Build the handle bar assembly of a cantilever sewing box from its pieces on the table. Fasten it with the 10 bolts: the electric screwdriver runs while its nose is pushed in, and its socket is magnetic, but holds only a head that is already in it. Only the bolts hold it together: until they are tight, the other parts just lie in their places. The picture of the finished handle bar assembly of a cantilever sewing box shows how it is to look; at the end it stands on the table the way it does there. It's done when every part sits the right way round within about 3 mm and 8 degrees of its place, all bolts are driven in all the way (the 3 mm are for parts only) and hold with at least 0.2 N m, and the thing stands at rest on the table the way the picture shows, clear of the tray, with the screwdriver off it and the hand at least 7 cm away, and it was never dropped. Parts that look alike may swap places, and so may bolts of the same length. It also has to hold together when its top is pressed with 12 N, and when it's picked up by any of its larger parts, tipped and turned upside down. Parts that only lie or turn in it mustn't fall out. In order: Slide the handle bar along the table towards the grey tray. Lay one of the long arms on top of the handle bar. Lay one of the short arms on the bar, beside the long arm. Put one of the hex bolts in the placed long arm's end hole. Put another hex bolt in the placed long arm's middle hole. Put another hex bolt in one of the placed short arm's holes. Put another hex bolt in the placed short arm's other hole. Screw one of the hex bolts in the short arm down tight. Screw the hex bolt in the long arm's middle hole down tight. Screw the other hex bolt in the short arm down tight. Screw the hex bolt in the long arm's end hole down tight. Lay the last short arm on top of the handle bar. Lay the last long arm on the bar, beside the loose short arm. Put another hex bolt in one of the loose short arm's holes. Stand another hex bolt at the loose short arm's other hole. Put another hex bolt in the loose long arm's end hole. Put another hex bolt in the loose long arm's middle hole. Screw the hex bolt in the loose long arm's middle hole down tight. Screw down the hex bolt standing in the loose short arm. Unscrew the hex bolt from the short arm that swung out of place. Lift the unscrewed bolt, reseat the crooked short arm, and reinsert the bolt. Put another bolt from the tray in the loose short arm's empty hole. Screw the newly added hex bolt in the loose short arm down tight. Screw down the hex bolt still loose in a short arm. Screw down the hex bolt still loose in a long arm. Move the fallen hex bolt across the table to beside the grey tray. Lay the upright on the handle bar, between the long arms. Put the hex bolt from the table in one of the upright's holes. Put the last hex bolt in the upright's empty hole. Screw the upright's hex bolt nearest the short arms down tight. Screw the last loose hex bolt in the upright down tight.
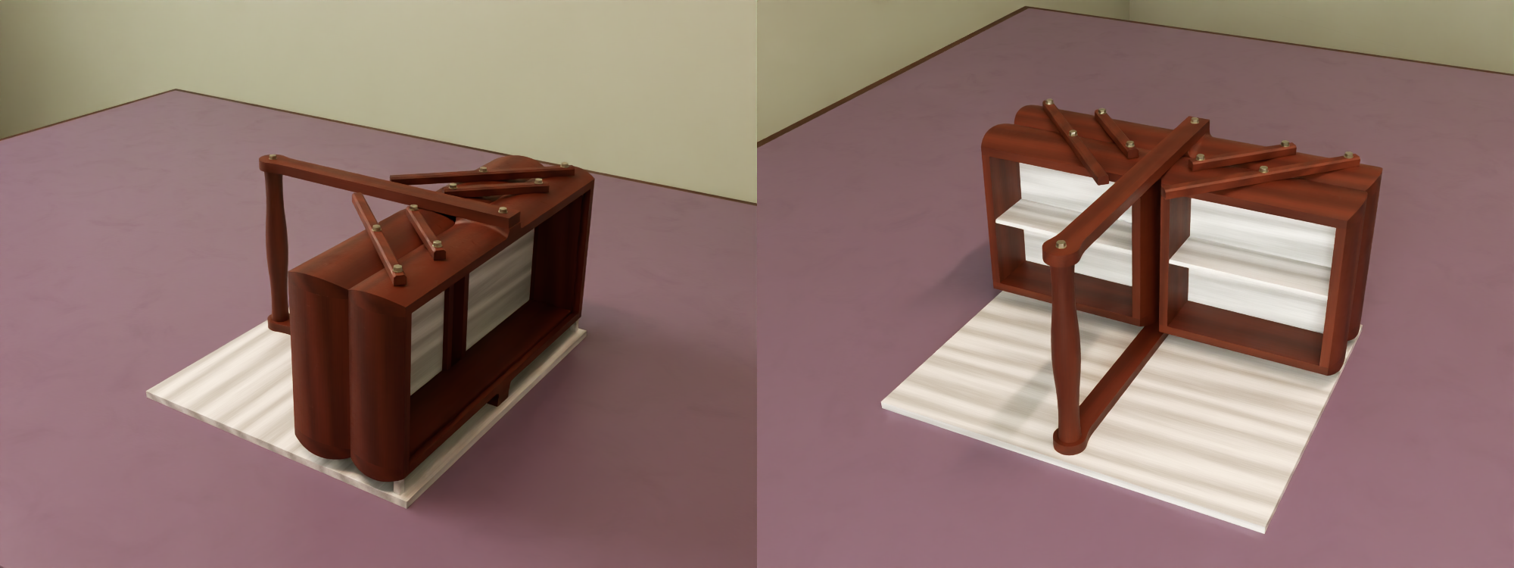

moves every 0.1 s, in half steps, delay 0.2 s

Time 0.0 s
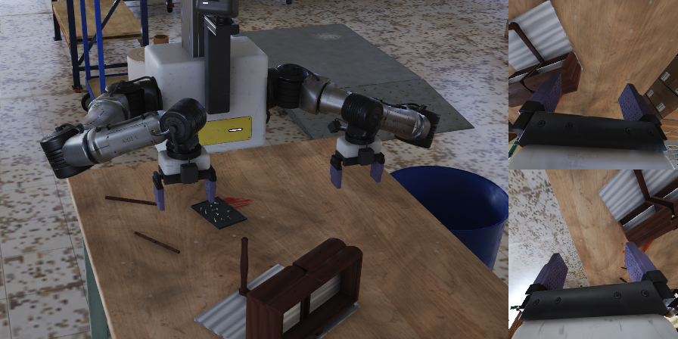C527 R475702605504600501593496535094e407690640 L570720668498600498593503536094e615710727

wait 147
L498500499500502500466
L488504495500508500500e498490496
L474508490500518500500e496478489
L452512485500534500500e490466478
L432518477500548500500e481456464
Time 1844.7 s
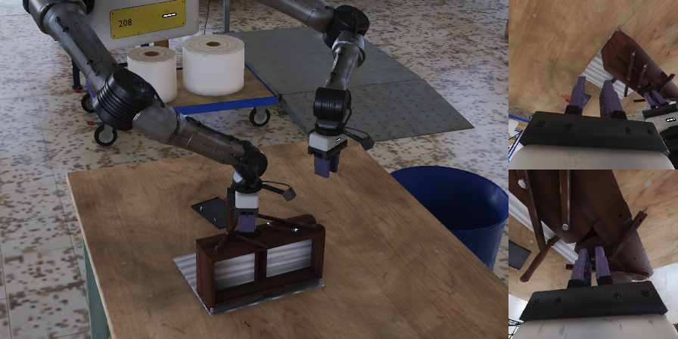C527 R503748654499600496485496401020e438657634 L551722684500600504440503420026e567656761

R500500500500620500500
R500500500500620500500e490516502
R500500500500620500500
R500500500500620500500
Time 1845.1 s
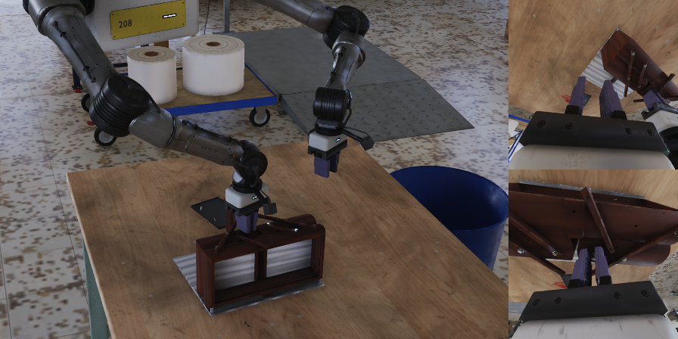C527 R502748655496600499414496450010e436661634 L551722684500600503440503420026e567656761

R499502502500620500500e488518505
R500502500500618500500
R503500500500618500500
R500500500500620500500
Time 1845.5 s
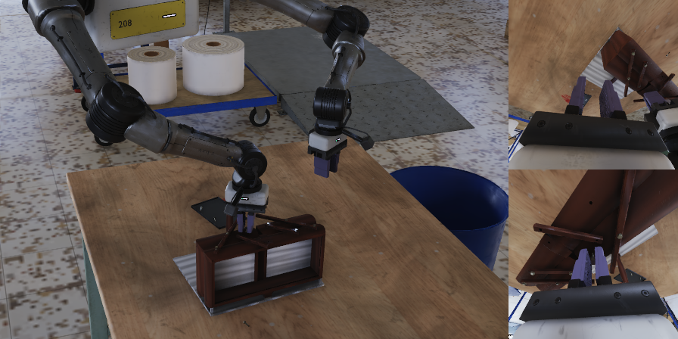C527 R503748657497600503411496546010e434665635 L551722684500600503440503420026e567656761

R499500502500620500500e488520505
R498500499500618500500
R501500498500620500500
R500500500500620500500
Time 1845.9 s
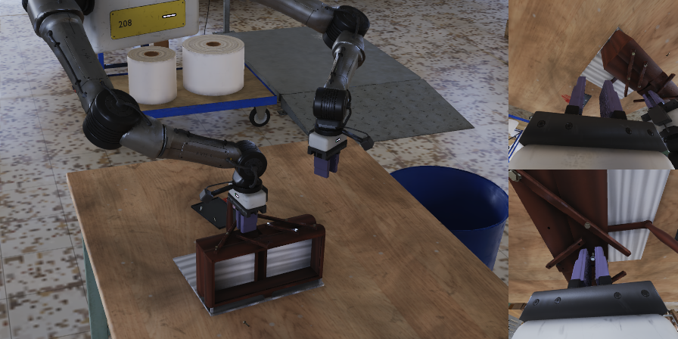C527 R505748657500600504481496598010e431670636 L551722684500600503440503420026e567656761

R499502502500618500500e489522512
R500502500500618500500
R500500500500620500500
R499500502500620500500
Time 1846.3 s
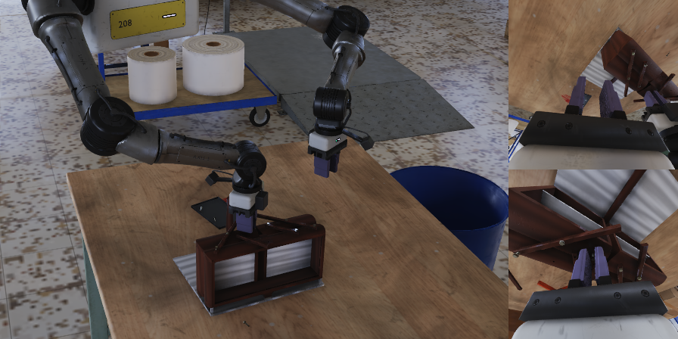C527 R506748656503600503565495576010e428675639 L551722683500600503440503420026e567656761

R500500500500618500500e490526518
R503500500500618500500
R501500498500618500500
R499500502500620500490e492526525
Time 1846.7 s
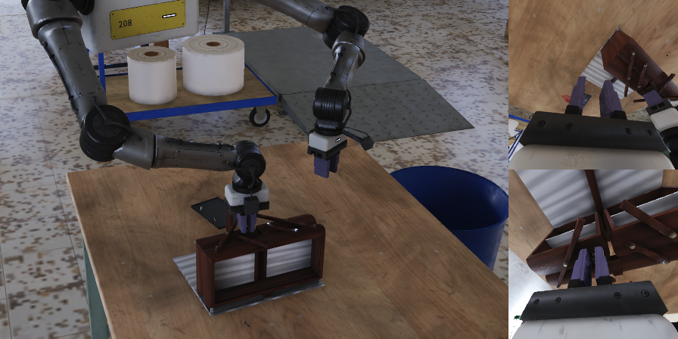C527 R506748654504600500600496497010e426681644 L551722683500600503440503420026e567656761

R499500502499620502500
R502500501499616502500
R502502501500578500500
R502502501498532499500
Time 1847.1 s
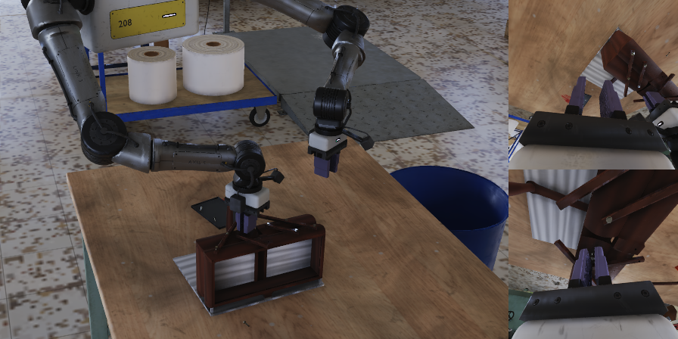C527 R505748653502600497563497423006e424688650 L551722684500600503440503420026e567656761

hold
hold
R502502501501498498500
hold
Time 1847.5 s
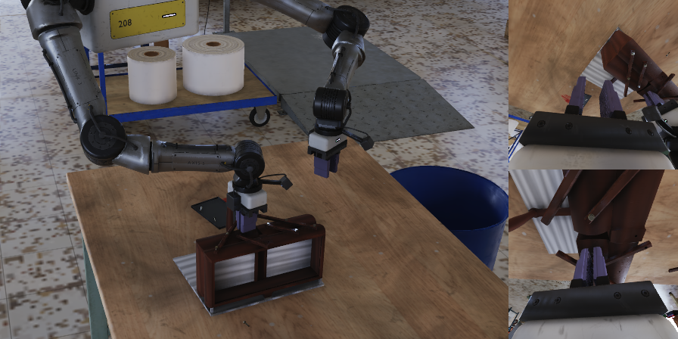C527 R504748653502600496557496418006e424689651 L551722683500600503440503420026e567656761

hold
hold
hold
hold
hold
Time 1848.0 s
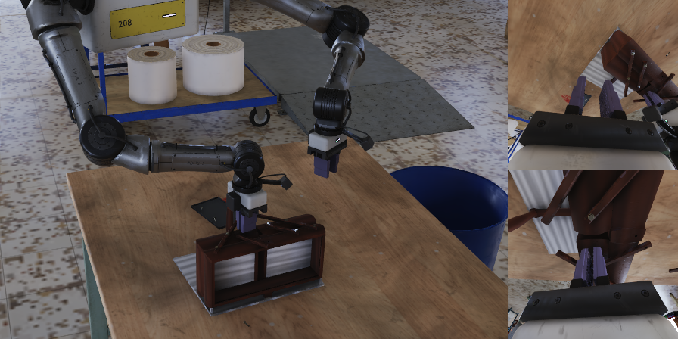C527 R504748653502600497557496418006e423689651 L551722683500600503440503420026e567656761

hold
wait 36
R502502501500492500500
R502502501500454500500e504486480
R502500501500408500500
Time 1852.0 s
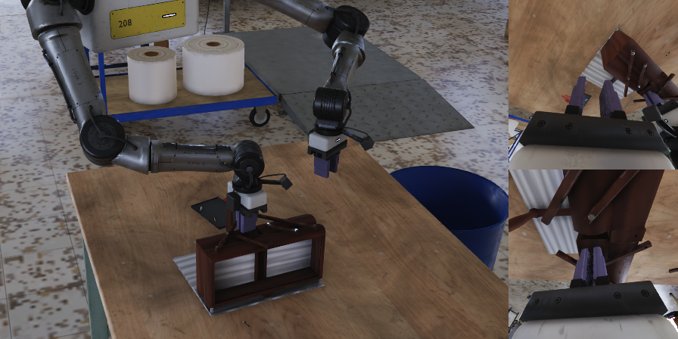C527 R504748653502600497558496418006e424689651 L551722683500600503440503420026e567656761

R502500501501382498500
R502500501501378498500e510468471
R502500501500380500500
R502500501500380500500
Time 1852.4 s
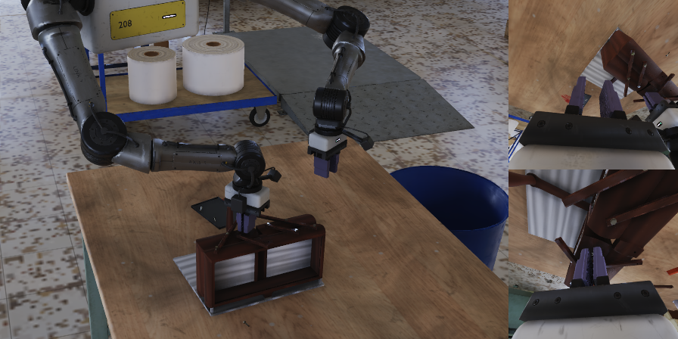C527 R506748654504600499596496473006e425683645 L551722683500600503440503420026e567656761

R500500500500382500500e511470478
R500500500500382500500
R500500500500380500500
R500500500500380500500e513472482
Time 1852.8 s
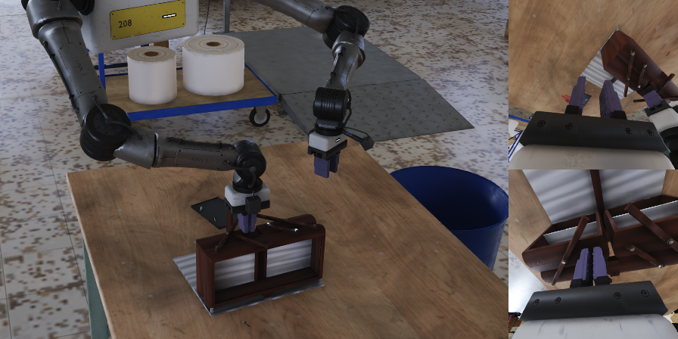C527 R506748655504600502581496558006e428677640 L551722683500600503440503420026e567656761

R500500500500380500500
R500500500500380500500
R498500499500380500500e513472488
R498500499500382500500
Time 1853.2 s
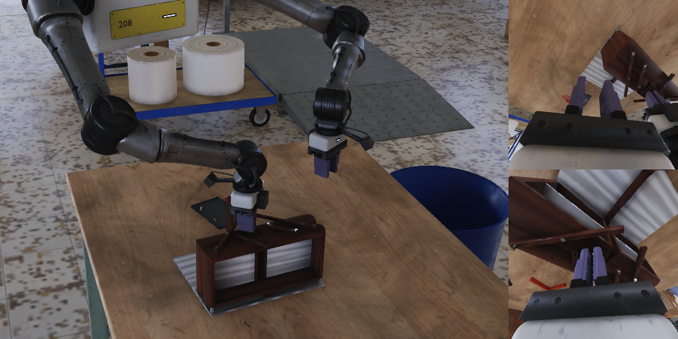C527 R506748657501600504505496600006e430671637 L551722684500600503440503420026e567656761

R498500499500382500500
R498502499500382500500
R498502499498380499500e515474492
R498502499498380499500
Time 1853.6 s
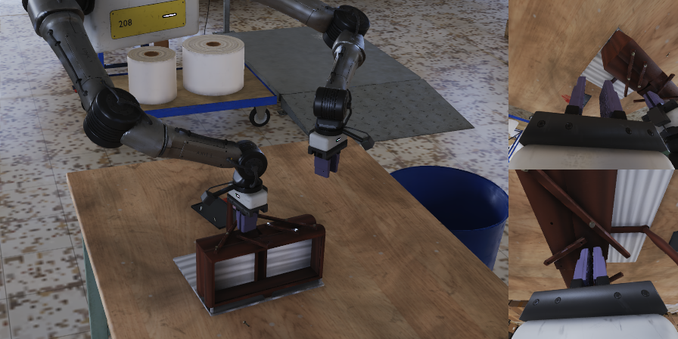C527 R504748657497600504425496566006e433666635 L551722684500600504440503420026e567656761

R498502499500382500500
R498502499500382500500
R500500500500380500500
R500500500500380500500e515478498
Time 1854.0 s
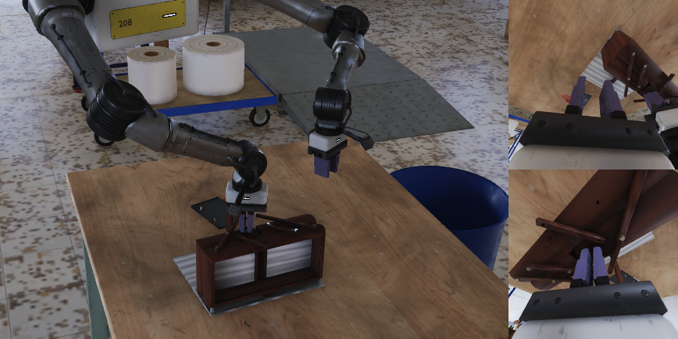C527 R503748656496600500401496483006e435661634 L551722684500600503440503420026e567656761

R500502500498380499500
R500502500498380499500
R500502500500380500500
R502502501500392500515e513484501
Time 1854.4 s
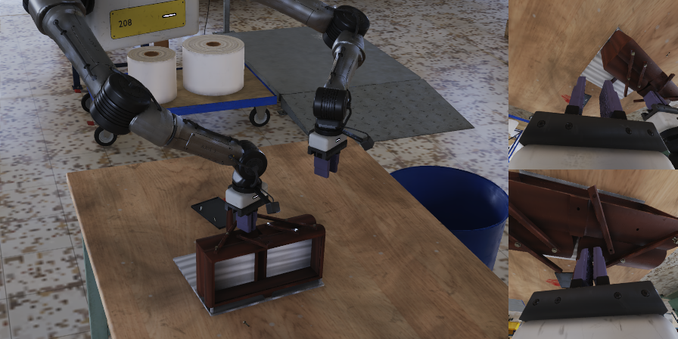C527 R503748654498600497452496412006e438657633 L551722684500600503440503420026e567656761

R502502501500472500504
R502502501500564500500
R502502501500610500500
R500502500500620500500e489516501
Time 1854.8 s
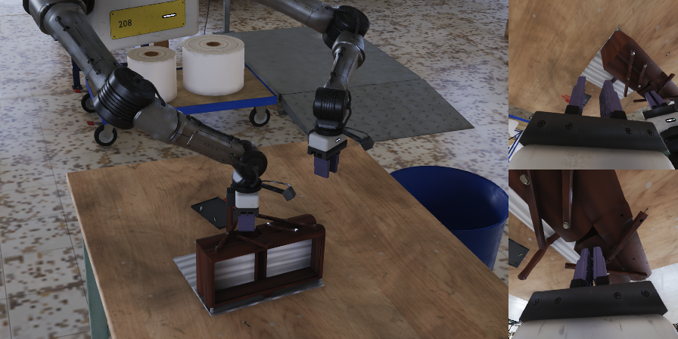C527 R503748654499600496483496401007e439656633 L551722684500600503440503420026e567656761

R501500498500620500500
R500500500500620500500
R499502502500620500500e489518504
R500500500498620499500
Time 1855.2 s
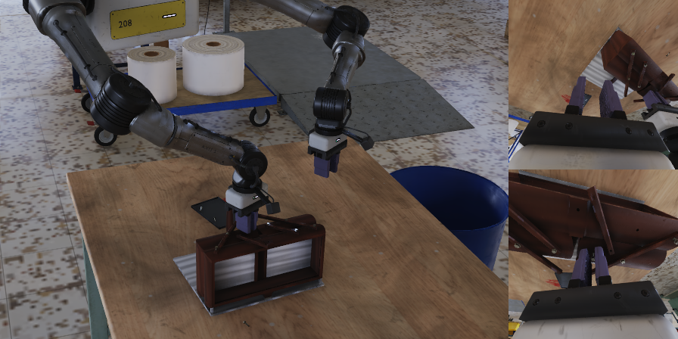C527 R502748655496600499413496452010e436661634 L551722684500600503440503420026e567656761

R503500500500620500500
R502500501500620500500e490520505
R499500502500620500500
R500500500500618500500
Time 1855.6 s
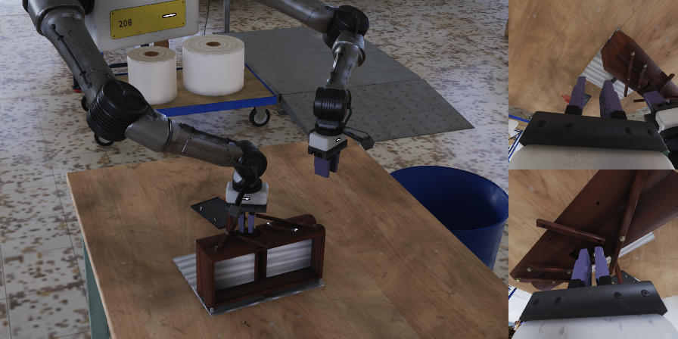C527 R503748657497600502408496539010e434665635 L551722684500600504440503420026e567656761

R500500500500618500500
R500500500500620500500e491520508
R500500500500620500500
R500500497500620500500
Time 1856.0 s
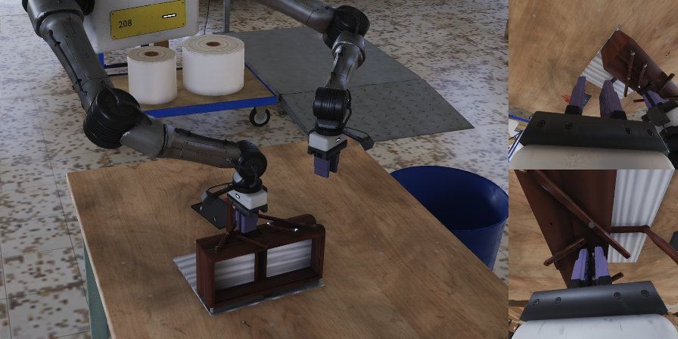C527 R505748657499600504462496592010e431670636 L551722684500600503440503420026e567656761

R498502499500620500500
R500502500500618500500e490524515
R502500501500618500500
R502500501500620500500
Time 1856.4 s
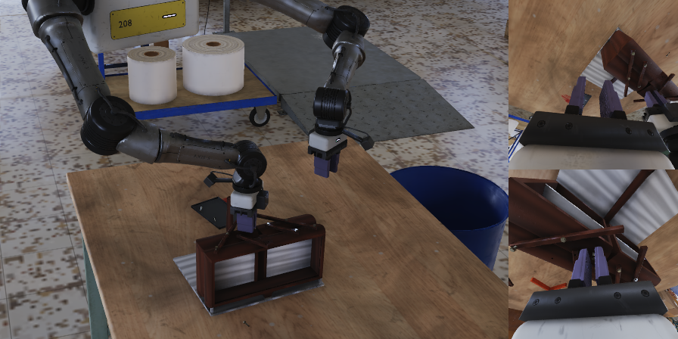C527 R506748656503600503549496587010e428675639 L551722684500600503440503420026e567656761

R499502502500620500500e488526516
R498500499500618500500
R500498497500618500500
R500500503500618500490
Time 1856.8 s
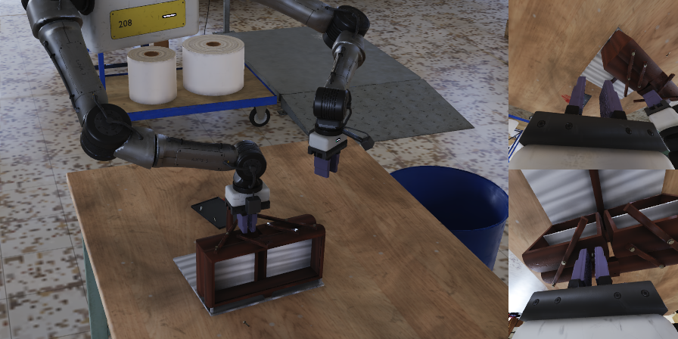C527 R506748654504600500599496516010e426681643 L551722684500600504440503420026e567656761

R500502503500620500500e492526527
R500502500500614500500
R501500498498574499500
R499502502497528500500
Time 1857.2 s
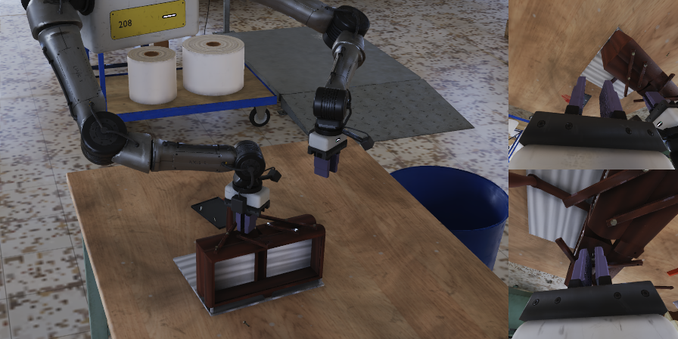C527 R505748653503600498567496426010e424687649 L551722684500600503440503420026e567656761

hold
hold
hold
hold
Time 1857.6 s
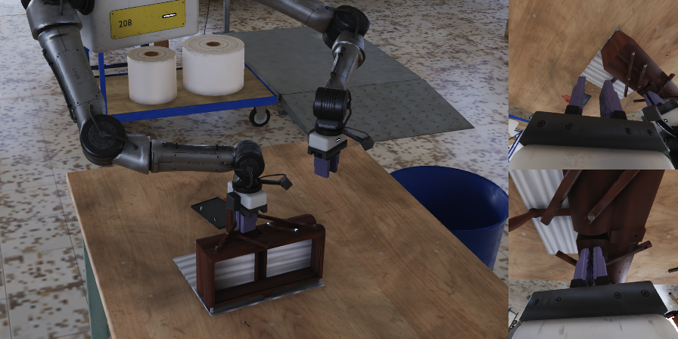C527 R504748653502600496558496418006e424688651 L551722684500600503440503420026e567656761

hold
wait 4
R500500500501486498500
R502500501500440500500
R502500501500400500500e510472471
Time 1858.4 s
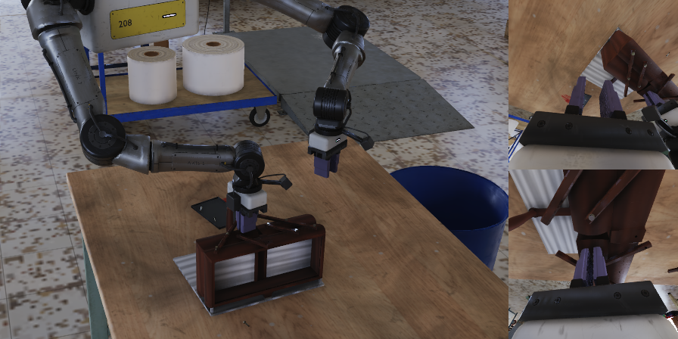C527 R504748653503600496561496421006e423688650 L551722684500600503440503420026e567656761

R502500501502384501500
R500500500502382501500
R500500500500382500500e510470474
R500500500500380500500
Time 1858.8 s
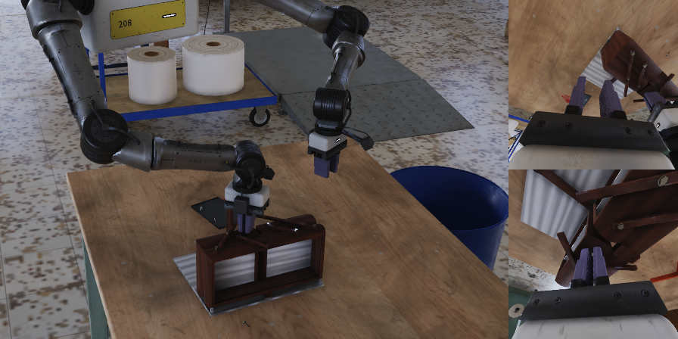C527 R506748654504600500600496501006e426682645 L551722684500600503440503420026e567656761

R500500500500380500500
R500500500500380500500
R500500500500380500500e514470481
R500500500500382500500
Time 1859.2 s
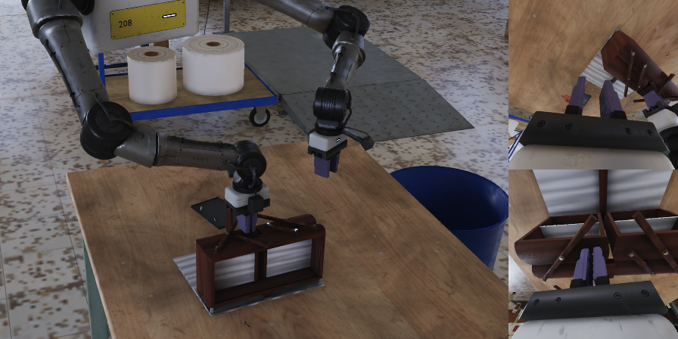C527 R506748656504600502569496572006e428676640 L551722684500600503440503420026e567656761

R498500499500382500500
R498498499500380500500
R498500499500380500500e515470489
R498500499499380502500
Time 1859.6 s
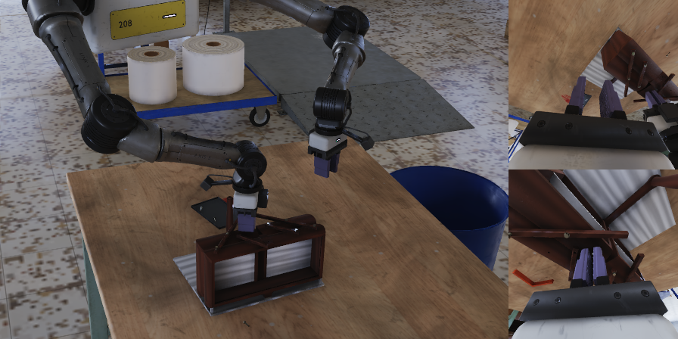C527 R505748657500600505476496597006e430671637 L551722684500600503440503420026e567656761

R498500499499382502500
R498500499498382499500
R498498499500380500500e514476491
R500498500500380500500
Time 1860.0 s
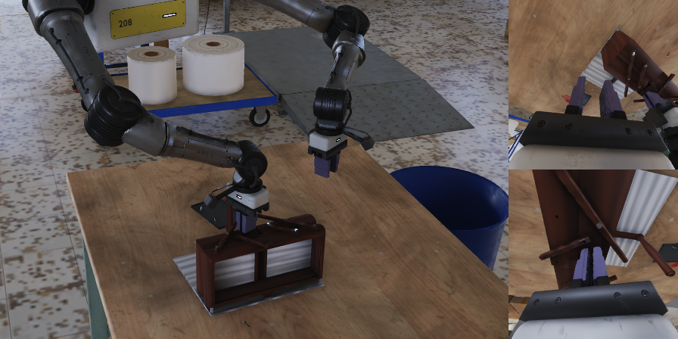C527 R503748657497600503409496542006e433665635 L551722684500600504440503420026e567656761

R500498500500382500500
R500498500498380499500e514478496
R500498500498380499500
R500498500500382500500
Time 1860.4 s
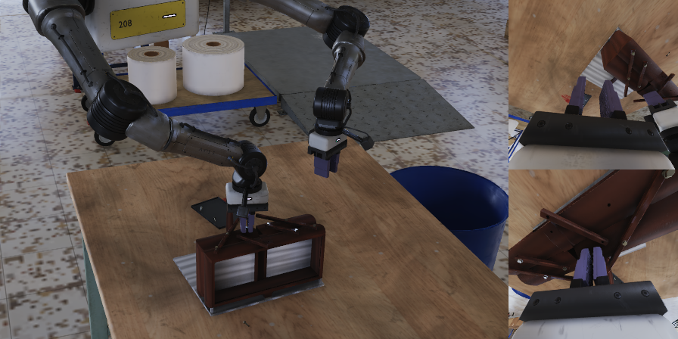C527 R502748656496600500406497466006e436661634 L551722684500600503440503420026e567656761

R500498500500382500500
R500498500500380500500e514480499
R500498500500380500500
R500498500500410500514
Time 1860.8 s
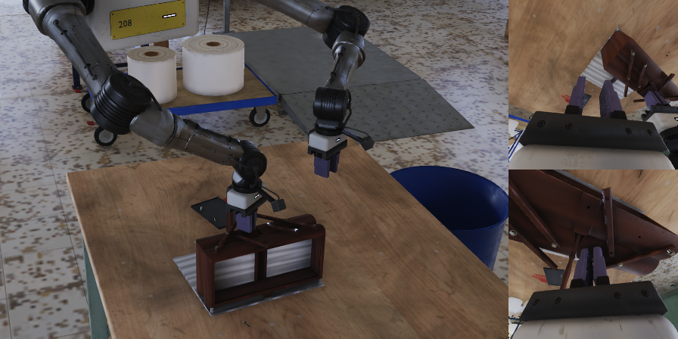C527 R503748654499600497468496405006e438657633 L551722684500600503440503420026e567656761

R500498500500500500504
R500500500500582500500e496506499
R502500501500614500500
R500500500500620500500
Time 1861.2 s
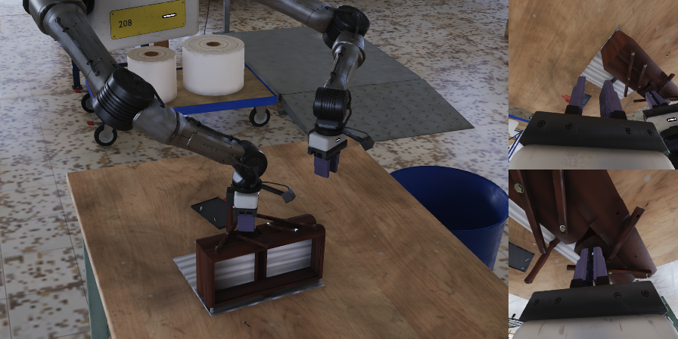C527 R503748654499600496476496403006e439657633 L551722684500600504440503420026e567656761

R500500500500620500500
R500500500500620500500e490514502
R500500500500620500500
R501500498500618500500
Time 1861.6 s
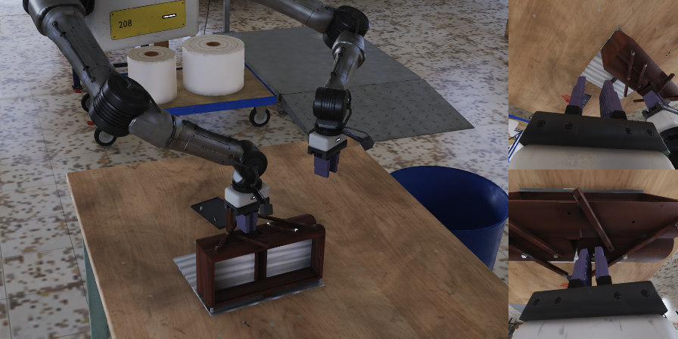C527 R502748656496600500405496469010e436660634 L551722684500600503440503420026e567656761

R500502500500620500500
R499500502500620500500e490518505
R499500502500618500500
R501500498500618500500
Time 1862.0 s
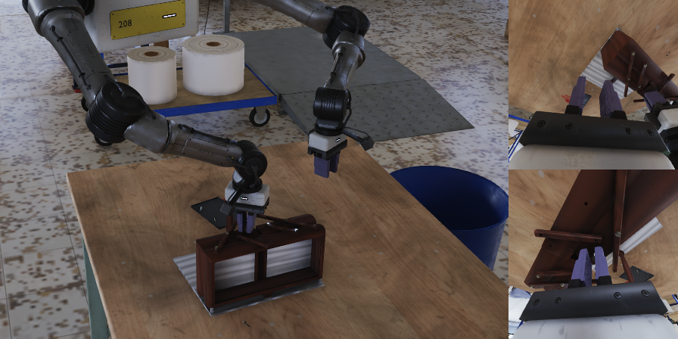C527 R503748657497600503411496545010e434665635 L551722684500600504440503420026e567656761

R500502500500620500500
R500500500500620500500e491520508
R500500500500620500500
R500500497500620500500
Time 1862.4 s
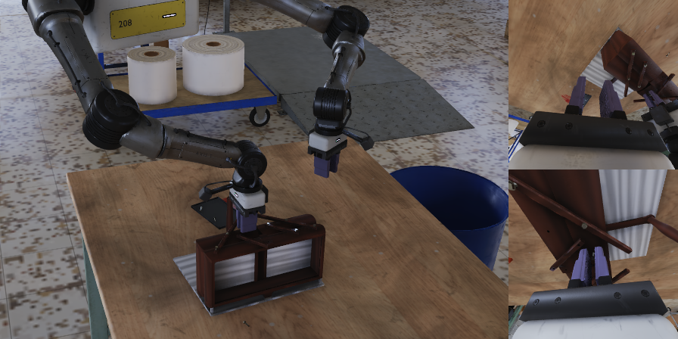C527 R505748657501600504490496599010e431670636 L551722684500600504440503420026e567656761

R499502502500618500500
R500502500500618500500e491524513
R502500501500620500500
R501498498500620500500
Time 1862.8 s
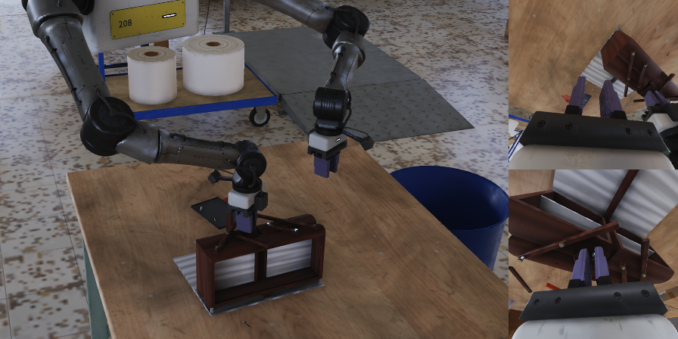C527 R506748655504600502572496570010e428675639 L551722684500600504440503420026e567656761

R499500502500620500500e488526519
R499500502500618500500
R500500500500618500500
R500502500500618500490e490528523
